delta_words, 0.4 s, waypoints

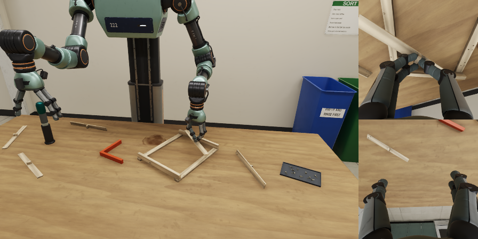R -484 323 718, 0 100 0, 99 1 -13, 126, tips 0 -75 146, 12 74 147, -12 74 147. L 84 534 934, 2 100 0, -78 1 62, 0, tips 0 9 146, 12 -10 147, -12 -6 146. Base. Camera 605, 0 43 90, 100 -1 0

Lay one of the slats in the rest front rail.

R right 0 tipaway 0 L left 38 down 13 away 6 tipnear 1 ccw 28 tipright 1t500498499i500503499m500501500 B500500500
